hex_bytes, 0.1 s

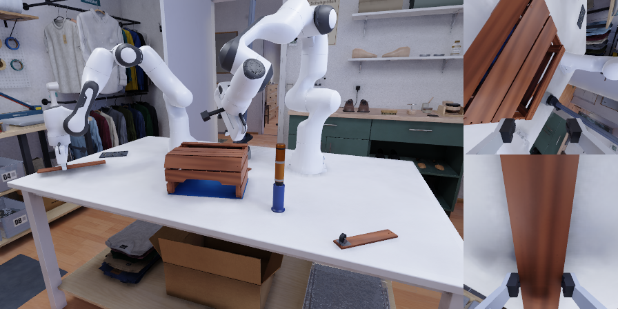R -822 436 1275, 0 100 0, 47 0 -89, 49. L -31 188 1009, -34 69 64, -36 -73 59, 62. Camera 468, 0 29 96, 100 1 0

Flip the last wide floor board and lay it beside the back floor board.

8018007C080080080084880182E7EA7BF8237D53AA
